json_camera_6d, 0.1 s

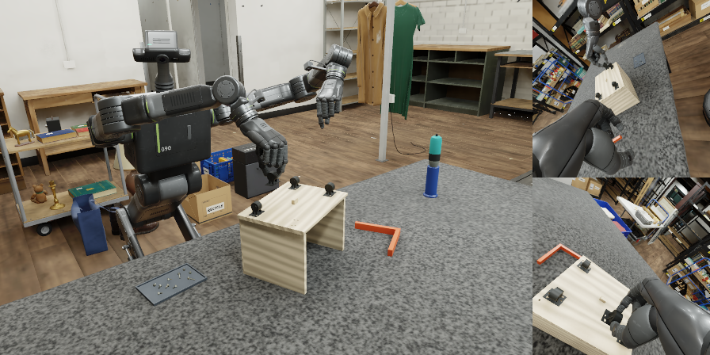R 16 -13 1017, 5 94 35, 83 16 -53, 8, tips 16 30 124, 16 61 125, 6 45 63, -10 43 56, -22 42 51. L 190 -179 1340, 4 93 35, 42 -34 84, 22, tips 15 -21 124, 15 -72 126, 7 -44 74, -10 -40 66, -22 -39 59. Base. Camera 600, -4 -93 -35
{"right": {"position": [0.016, -0.013, 1.017], "rotation": [0.548, -0.316, 0.774, 0.835, 0.157, -0.527], "gripper": 0.008, "thumb": [0.016, 0.030, 0.124], "index": [0.016, 0.061, 0.125], "middle": [0.006, 0.045, 0.063], "ring": [-0.010, 0.043, 0.056], "little": [-0.022, 0.042, 0.051]}, "left": {"position": [0.190, -0.179, 1.340], "rotation": [-0.905, -0.116, 0.408, 0.422, -0.337, 0.841], "gripper": 0.022, "thumb": [0.015, -0.021, 0.124], "index": [0.015, -0.072, 0.126], "middle": [0.007, -0.044, 0.074], "ring": [-0.010, -0.040, 0.066], "little": [-0.022, -0.039, 0.059]}, "base": [0.000, 0.000, 0.000]}

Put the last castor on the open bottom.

{"right": {"position": [0.017, -0.011, 1.016], "rotation": [0.548, -0.317, 0.774, 0.835, 0.159, -0.526], "gripper": 0.000, "thumb": [0.017, 0.043, 0.120], "index": [0.018, 0.049, 0.121], "middle": [0.006, 0.045, 0.063], "ring": [-0.010, 0.043, 0.056], "little": [-0.021, 0.041, 0.051]}, "left": {"position": [0.191, -0.178, 1.338], "rotation": [-0.906, -0.117, 0.407, 0.422, -0.339, 0.841], "gripper": 0.022, "thumb": [0.015, -0.021, 0.124], "index": [0.015, -0.072, 0.126], "middle": [0.007, -0.044, 0.074], "ring": [-0.010, -0.041, 0.066], "little": [-0.022, -0.039, 0.059]}, "base": [0.047, -0.018, -0.003]}
